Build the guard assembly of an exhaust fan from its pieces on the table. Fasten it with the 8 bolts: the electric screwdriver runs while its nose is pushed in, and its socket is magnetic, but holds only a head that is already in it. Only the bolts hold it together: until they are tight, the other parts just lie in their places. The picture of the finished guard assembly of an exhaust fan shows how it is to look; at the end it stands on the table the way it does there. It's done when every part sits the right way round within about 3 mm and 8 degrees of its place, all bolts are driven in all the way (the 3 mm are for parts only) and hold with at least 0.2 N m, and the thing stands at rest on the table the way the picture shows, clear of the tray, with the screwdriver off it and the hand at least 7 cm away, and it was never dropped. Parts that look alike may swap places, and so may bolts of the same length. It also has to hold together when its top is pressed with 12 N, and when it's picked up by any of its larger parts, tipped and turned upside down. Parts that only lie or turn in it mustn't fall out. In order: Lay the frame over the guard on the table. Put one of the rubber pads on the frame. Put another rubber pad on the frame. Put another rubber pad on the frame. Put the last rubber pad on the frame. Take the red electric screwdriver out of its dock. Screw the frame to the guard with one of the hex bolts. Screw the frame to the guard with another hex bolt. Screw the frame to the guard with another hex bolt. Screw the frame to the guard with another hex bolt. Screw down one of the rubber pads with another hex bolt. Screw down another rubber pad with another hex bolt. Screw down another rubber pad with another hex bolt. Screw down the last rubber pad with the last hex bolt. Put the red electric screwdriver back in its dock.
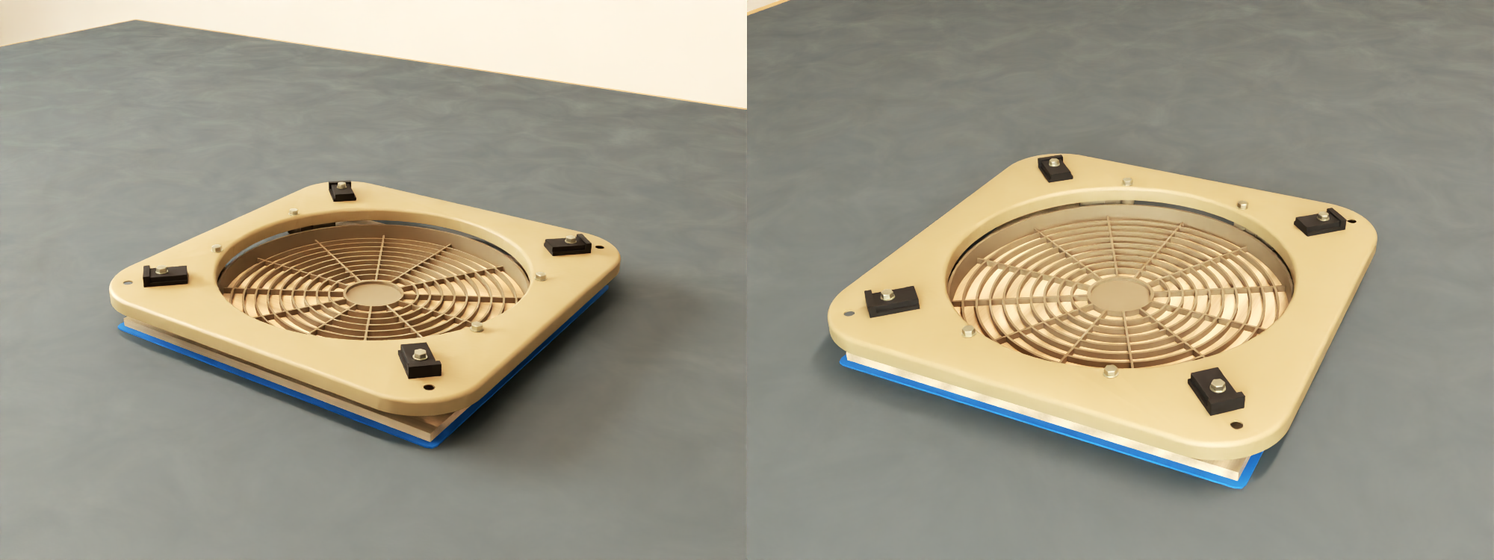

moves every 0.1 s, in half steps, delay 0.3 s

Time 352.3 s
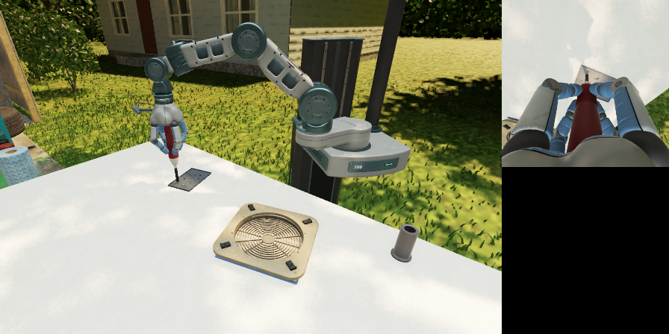C527 R428596461500600498575501567027t500480656i523500656m500525656r477500657e497511456

R500500500t498521489i470499482m491462473r540499472
Rt498521489i470499482m491462473r540499472
Rt498521488i470499482m491462473r540499471
Rt498521489i470499482m491462473r541499471
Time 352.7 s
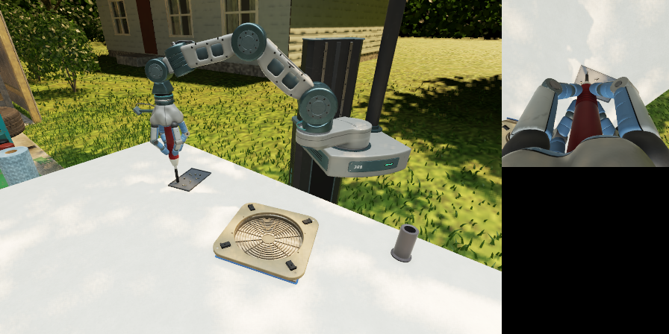C527 R428596462500600498575501567027t500480656i523500656m500525656r477500657e497511457

Rt498521488i470499482m491462473r540499471
Rt498521489i470499482m491462473r540499472
Rt498521489i470499482m491462473r540499472
R500500500t498521489i470499483m491462474r540499472
Rt498521488i470499482m491462473r540499471
R494500494500492500500t498521489i470499483m491462474r540499472
R483498484500476500500t498521489i470499483m491462474r540499472
R483498482500454500500t498521489i470499482m491462473r540499472
R492500489500432500500t498521488i470499482m491462473r541499471
R499498497500418500500t498521488i470499482m491462473r540499471
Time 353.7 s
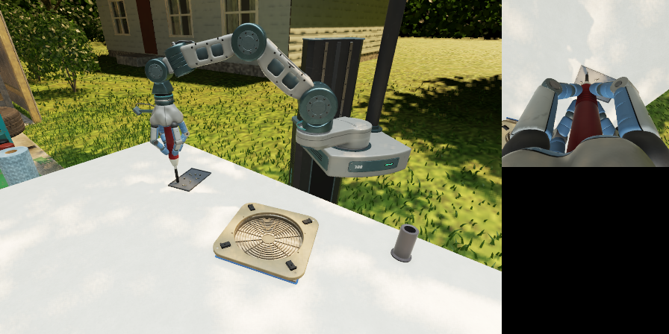C527 R428596461500600498572501570027t500480656i523500656m500525656r477500657e496513456

R503498499500414500500t498521489i470499482m491462474r540499472
R498498499500434500500t498521489i470499482m491462474r540499472
R496498498t498521489i470499482m491462474r540499472
R495498497500492500500t498521488i470499482m491462473r540499471
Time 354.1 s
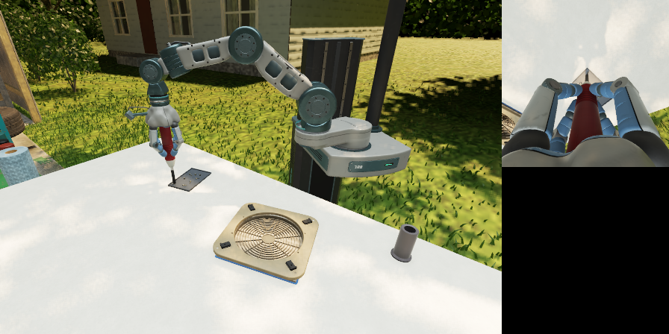C527 R426596459502600498537501593027t500480656i523500656m500525656r477500657e495513456

Rt498521489i470499482m491462474r540499472
Rt498521489i470499482m491462474r540499472
Rt498521489i470499482m491462474r540499472
Rt498521489i470499482m491462474r540499472
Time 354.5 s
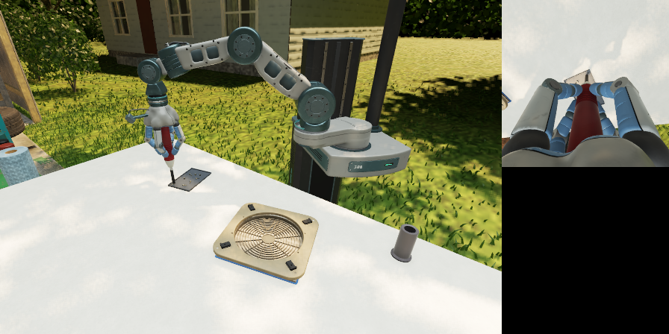C527 R425596458502600499508501600027t500480656i523500656m500525656r477500657e494514456

Rt498521489i470499482m491462474r540499472
Rt498521489i470499482m491462474r540499472
Rt498521489i470499482m491462474r540499472
Rt498521489i470499482m491462474r540499472
Rt498521489i470499482m491462474r540499472
Rt498521489i470499482m491462474r540499472
Rt498521489i470499482m491462474r540499472
Rt498521489i470499482m491462474r540499472
Rt498521489i470499482m491462474r540499472
Rt498521489i470499482m491462474r540499472
Rt498521489i470499482m491462474r540499472
Rt498521489i470499482m491462474r540499472
Rt498521489i470499482m491462474r540499472
R500498500499502502500t498521489i470499482m491462474r540499472
R497498501499514502500t498521489i470499482m491462474r540499472
R496498503500530500500t498521489i470499482m491462474r540499472
R496500503500544500500t498521489i470499482m491462474r540499472
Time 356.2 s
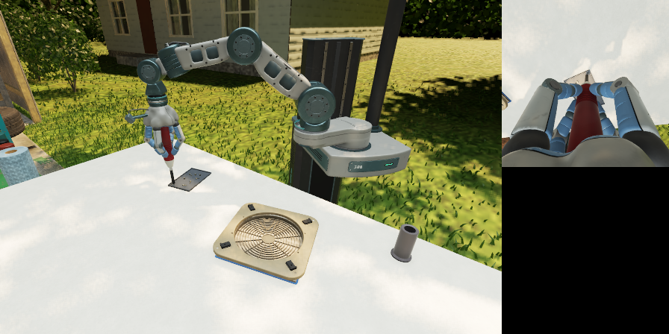C527 R425596458502600499508501600027t500480657i523500656m500525656r477500657e494514456

R499500502500548500500t498521489i470499482m491462474r540499472
R500498500500534500500t498521489i470499482m491462474r540499472
Rt498521489i470499482m491462474r540499472
Rt498521489i470499482m491462474r540499472
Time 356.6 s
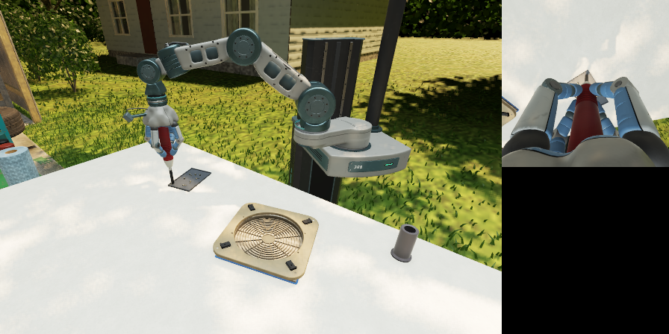C527 R424596459501600498531501595027t500480657i523500656m500525656r477500657e494515456

Rt498521489i470499482m491462474r540499472
Rt498521489i470499482m491462474r540499472
Rt498521489i470499482m491462474r540499472
Rt498521489i470499482m491462474r540499472
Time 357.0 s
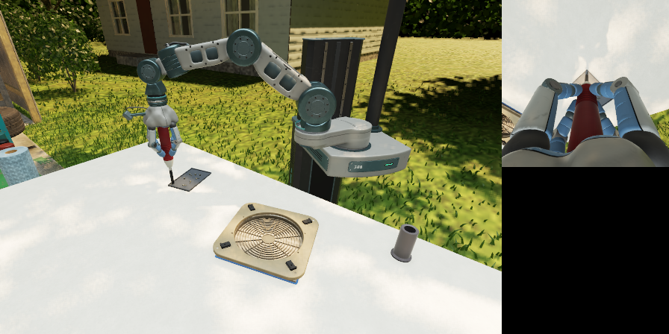C527 R424596459501600498541501591027t500480657i523500656m500525656r477500657e493515456

Rt498521489i470499482m491462474r540499472
Rt498521489i470499482m491462474r540499472
Rt498521489i470499482m491462474r540499472
Rt498521489i470499482m491462474r540499472
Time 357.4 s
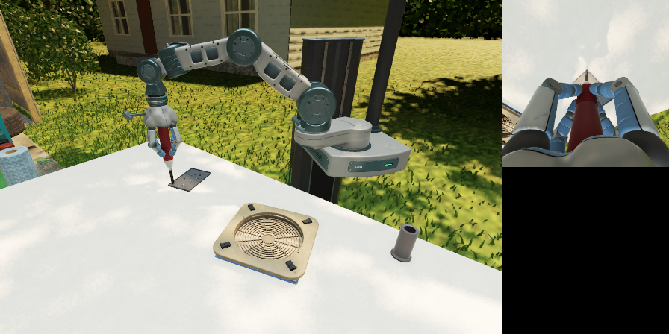C527 R424596459501600498541501591027t500480657i523500656m500525656r477500657e494515456

Rt498521489i470499482m491462474r540499472
Rt498521489i470499482m491462474r540499472
Rt498521489i470499482m491462474r540499472
Rt498521489i470499482m491462474r540499472
Rt498521489i470499482m491462474r540499472
Rt498521489i470499482m491462474r540499472
Rt498521489i470499482m491462474r540499472
R504496502498500504500t498521489i470499482m491462474r540499472
R518488505497500514500t498521489i470499482m491462474r540499472
R537484511495500527500t498521489i470499482m491462474r540499472
R560488514492500541500t498521489i470499482m491462474r541499471
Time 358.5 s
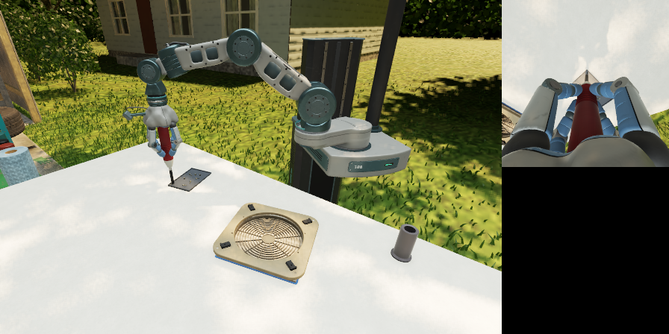C527 R424596459501600498541501591027t500480657i523500656m500525656r477500657e494514456

R576500520489498551500t498521489i470499482m491462474r541499471
R584518524483498557500t498521488i470499482m491462474r540499471e617444501
R589534529479498561500t498521488i469499481m491463474r541499469
R585548532474498561500t498521488i468499481m491463475r542499469
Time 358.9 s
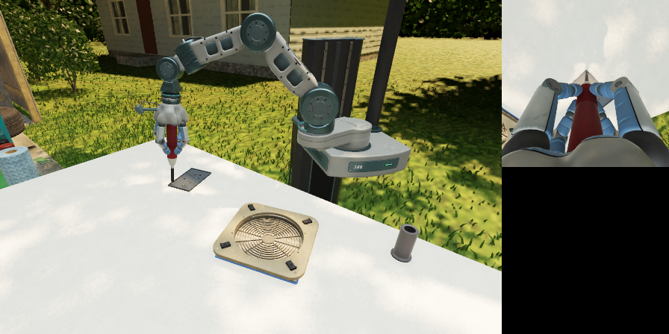C527 R432595461479598493539515591027t500480657i523500656m500525656r477500657e514499455

R576554531472498557500t498521488i468499481m491463475r540499471
R558552531473500551500t498521488i468499481m491463475r538499473e490566646
R544548528476500546500t498521488i468499480m491463475r538499473e496598656
R532540521481500535500t498521488i468499480m491463475r539499472
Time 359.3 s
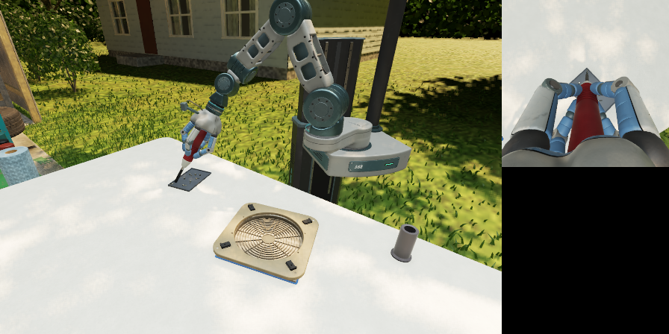C527 R449603466441578478524543587027t500479657i525500657m500525656r479500657e525498468

R522528514486500526500t498521488i468499480m491463475r540499471e515590596
R512516504492498516500t498521489i468499481m491463475r539499472
Rt498521488i468499480m491463475r539499472
Rt498521488i468499480m491463475r539499472
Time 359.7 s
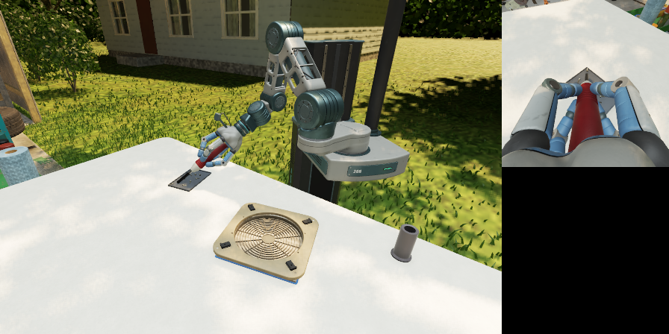C527 R456612471421553469509561579027t500480656i525500657m500525656r478500657e526516494

Rt498521488i468499480m491463475r539499472
Rt498521488i467499480m491464475r539499472
R502498501t498521488i467499480m491464475r539499472
Rt498521489i467499480m491464476r539499473
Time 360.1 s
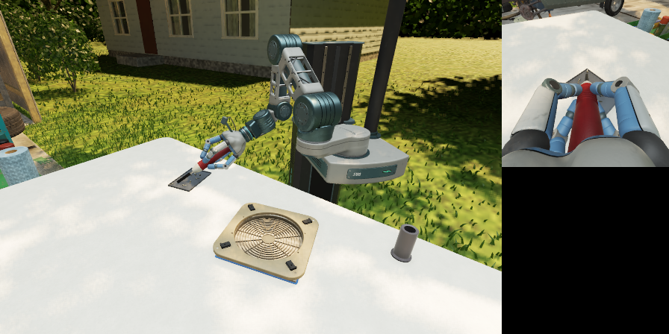C527 R457613471419548467505563577027t500480656i525500657m500525656r478500657e526520497

Rt498521489i467499480m491464476r539499473
Rt498521489i467499480m491464476r539499473
Rt498521488i467499479m491464475r539499472
Rt498521488i467499479m492464475r539499472
Rt498521488i467499479m492464475r539499472
Rt498521489i467499480m492464476r539499473
Rt498521488i467499479m492464476r539499473
Rt498521488i467498479m492464476r539499473
Rt498521488i466498479m492464476r539499473
Rt498521489i466498479m492464476r539499473
Rt498521488i466498479m492464476r539499473
R500500500t498521488i466498479m492464476r539499473
R492502498t498521488i466498479m492464476r539499473
R487504495t498521488i466498478m492464476r539499473e489506487
R485504494t498521488i466498478m492464476r539499473
R489502494t498521488i466498478m492464476r539499472e496504482
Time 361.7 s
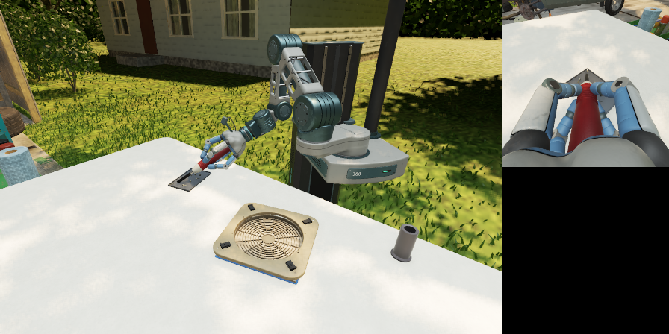C527 R457613471419548467506563577027t500480656i525500657m500525656r478500657e526520497

R493498496t498521488i466498478m492464476r539499472
R493500496t498521488i466498478m492464476r539499472
R493498496t498521488i466498478m492464476r539499472
R495500497t498521488i466498478m492464476r539499472
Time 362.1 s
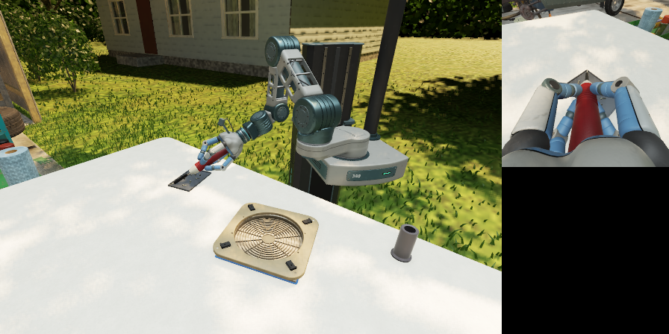C527 R454614470419548466505563577027t500480656i524500656m500525656r478500657e524521494

R495500497t498521488i466498478m492464476r538498473
Rt498521488i466498478m492464476r538498473
Rt498521488i466498478m492464476r538498473
Rt498521488i466498478m492464476r538498473
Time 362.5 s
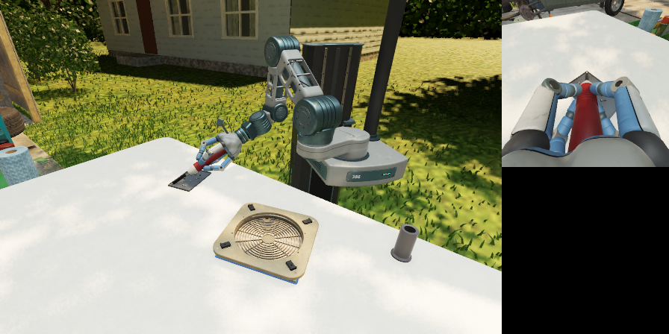C527 R453614470419548467505563577027t500480656i524500656m500525656r478500657e524521494

Rt498521488i466498478m492464476r538498473
Rt498521489i465498478m492464476r538498473
Rt499521489i465498478m492464477r538498474
Rt499521489i465498478m492464477r538498474
Rt499521488i465498477m492464476r538498473
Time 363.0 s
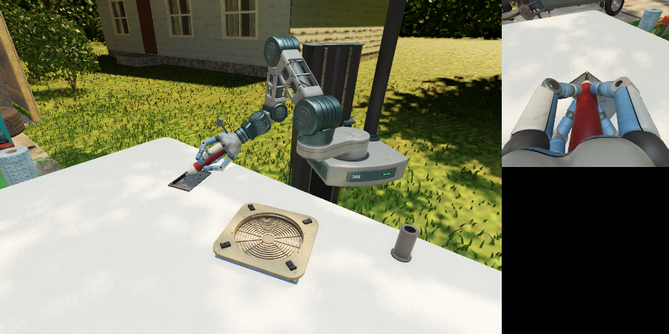C527 R453614470419548467505563577027t500480656i524500656m500525656r478500657e524521494

Rt499521489i465498478m492464477r539498473
Rt499521488i465498477m492464476r538498473
Rt499521489i465498478m492464477r538498474
Rt499521489i465498478m492464477r538498474
Rt499521488i465498477m493464476r538498473
Rt499521488i465498477m493464476r539498473
R499500497t499521488i465498477m493464476r538498473
Rt499521489i465498477m493464477r538498474
R499500497t499521489i465498477m493464477r538498474
Rt499521489i465498477m493464477r539498473
R499498497t499521489i465498477m493464477r539498473
R499498497510496503500t499521488i465498477m493464477r538498473
R499500497542478515500t499521488i464498477m493464477r538498473
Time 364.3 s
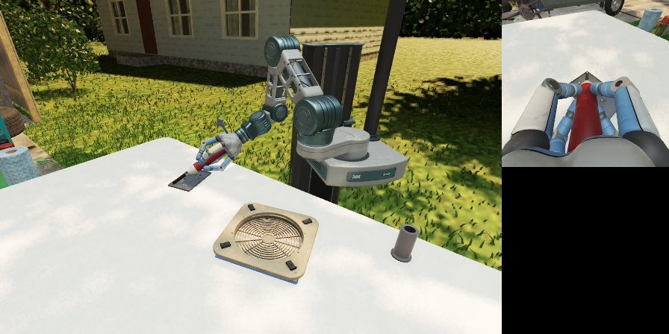C527 R453614469419548467506563577027t500480656i524500656m500525656r478500657e524521493

R500502500575458526500t499521488i464498476m493465477r538498473
R501502498590448532500t499521489i464498477m493465477r538498474
R501502498593448534500t499521488i464498476m493465477r538498473
R500500500593448534500t499521488i464498476m493465477r539498473
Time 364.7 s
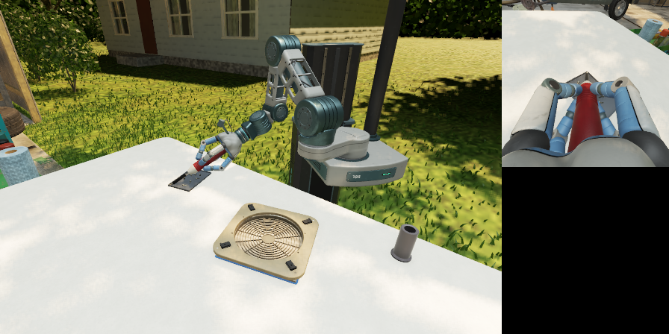C527 R454614469419548468493547588027t500480656i524500656m500525656r478500657e525520492

R500500500596448533500t499521488i464498476m493465477r539498473
R502500501596448533500t499521488i464498476m493465477r538498473
R502500501593448534500t499521488i464498476m493465477r538498473
R499500502591450533500t499522488i464498476m493465477r539498472
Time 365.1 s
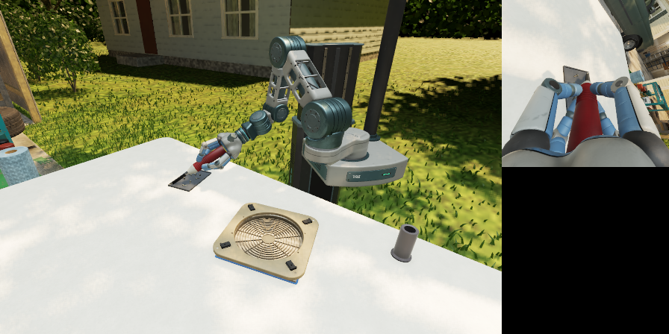C527 R454614469418550470452471583027t500479656i524500656m500525656r478500657e529521484

R499500502593450534500t499522488i464498476m493465477r539498472
R499500502593450534500t499522488i464498476m493465477r539498473
R499500502576458527500t499522488i464498476m493465477r538498473
R500500500512494502500t499522488i464498476m493465477r539498473
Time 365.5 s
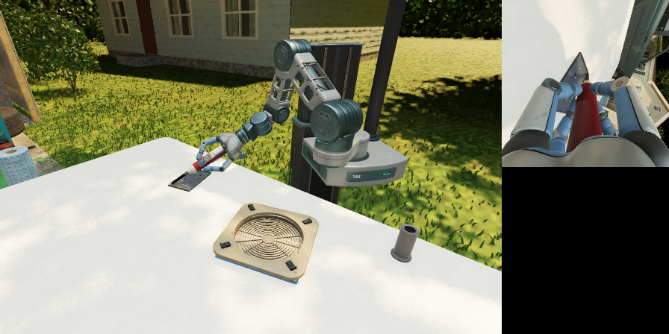C527 R454615470417549472444424533027t500479656i524500656m500525656r478500657e531523481

R498498499448532479500t499522488i464498476m493465478r539498473
R498498499413550467500t499522488i464498476m493465478r539498473
R499496497405552465500t499522488i464498476m493465478r539498473
R499496497404552467500t499522488i464498476m493465478r539498473
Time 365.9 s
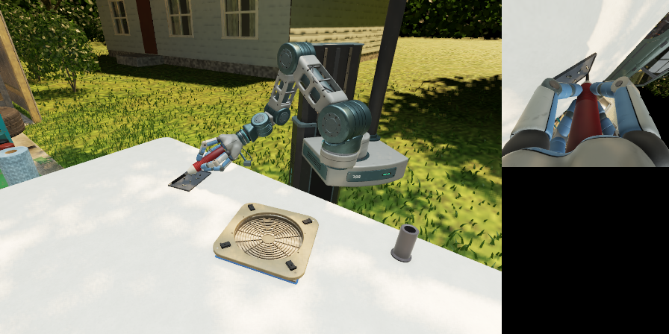C527 R454615470417548473448415508027t500479656i524500656m500525656r478500657e533524478

R496496498407554466500t499522488i464498476m493465478r539498473
R498496499407552466500t499522488i464498476m493465478r539498473
R498494499407552466500t499522488i464498476m493465478r538498474
R496496500407552466500t499522488i463498475m493465478r538498473
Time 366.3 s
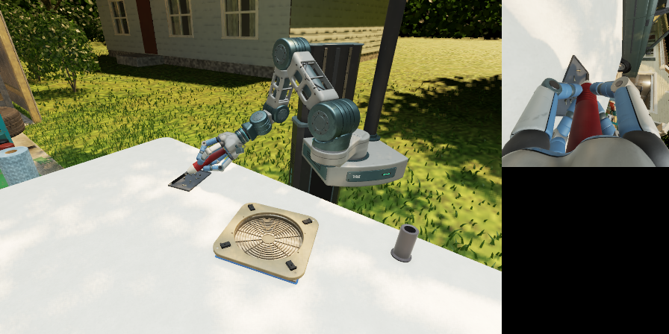C527 R454614469418549471446451568027t500479656i524500656m500525656r478500657e530522481

R496496500407552466500t499522488i463498475m493465478r538498473
R498496499407552466500t499522488i463498475m493465478r538498473
R498496499416546471500t499522488i463498475m493465478r538498474
R498496499448528483500t499522488i463498475m493465478r538498473
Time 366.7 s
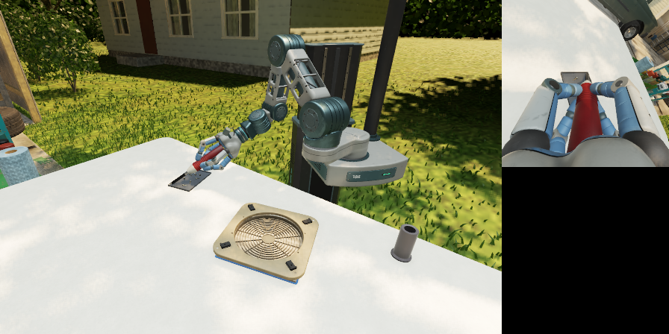C527 R453614469419550468474519595027t500480656i524500656m500525656r478500657e527520486

R500498500480510494500t499522488i463498475m494465478r538498474
Rt499522488i463498475m494465478r538498474
Rt499522488i463498475m494465478r538498473
Rt499522488i463498475m494465478r539498473e503500490
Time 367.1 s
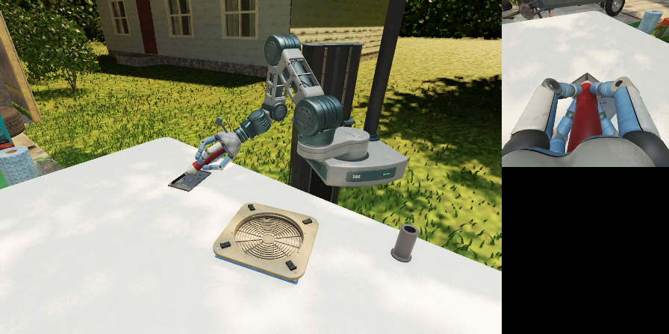C527 R453613469419548467506563577027t500480656i524500656m500525656r478500657e524520492

Rt499522488i463498475m494465478r539498473
Rt499522488i463498475m494465478r538498474
Rt499522488i463498475m494465478r538498474
Rt499522488i463498475m494465478r538498474
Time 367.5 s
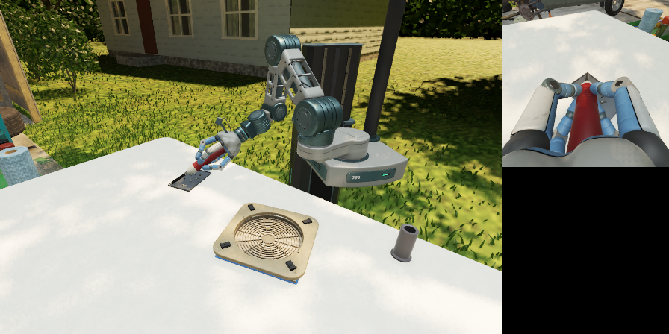C527 R453613469419548467505563577027t500480656i524500656m500525656r478500657e524520491

Rt499522488i463498474m494465478r539498473
Rt499522488i463498474m494465478r539498473
Rt499522488i463498474m494465478r538498473
Rt499522488i463498474m494465478r538498474
Rt499522488i463498474m494465478r538498474
Rt499522488i463498474m494465478r538498473
Rt499522488i463498474m494465478r538498473
Rt499522488i462498474m494465478r538498473
Rt499522488i462498474m494465478r538498473
Rt499522488i462498474m494466479r538498474
Rt499522488i462498474m494466479r538498474
Rt499522488i462498474m494466479r538498474
Rt499522488i462498474m494466479r538498474
R500498500t499522488i462498474m494466479r538498474
R504492500502500496500t499522488i462498474m494466479r538498474
R511484501505500491500t499522488i462498474m494466479r538498474e517470464
R503468495510500476500t499522488i462498474m494465479r538498474e526436400
R484450487519500460500t499522488i462498474m494465479r538498474
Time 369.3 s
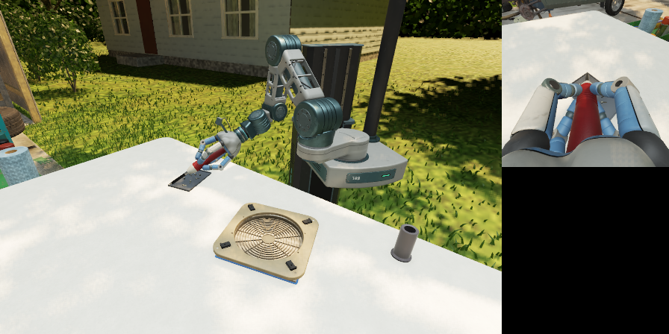C527 R453613469419548467505563577027t500480656i524500656m500525656r478500657e525520491

R463434480528500447500t499522488i462498474m494465479r538498474
R449428480532504440500t499522488i462498473m494465478r538498473
R437428478532504435500t499522488i462498474m494465478r539498473
R427436475530504435500t499522488i462498474m494465478r539498473
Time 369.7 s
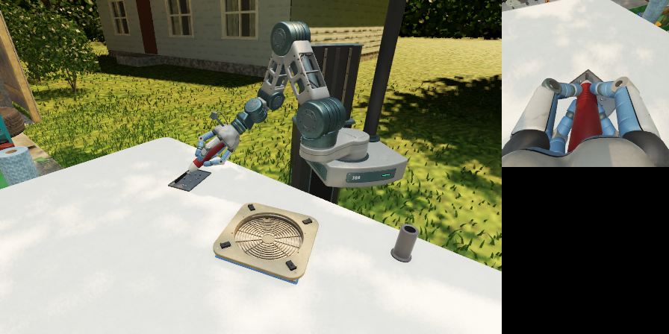C527 R452607468431567472517553583027t500480656i524500656m500525656r478500657e531504465

R426452477524504438500t499522488i462498474m494465478r539497473
R432466480517502443500t499522488i462498473m494465478r539497473
R442478485512502452500t499522488i462498473m494465478r539497473
R451488490508502464500t499521488i462498473m495465478r539497473
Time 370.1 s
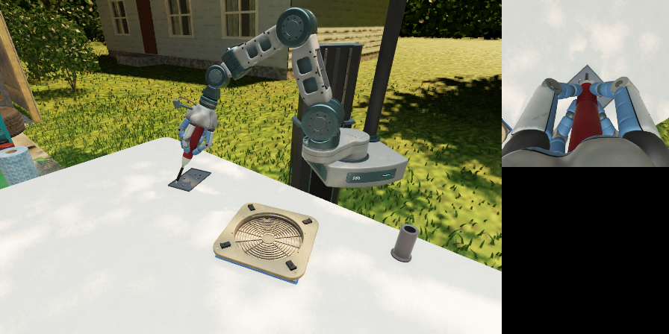C527 R440594464469595490536521591027t500480656i524500656m500525656r478500657e521506454

R470494493503500477500t499521488i462498473m495465478r539497473
Rt499521488i462498473m495465478r539497473
R499498502500500500500t499521488i462498473m495465478r539497473
Rt499521488i462498473m495465478r539497472
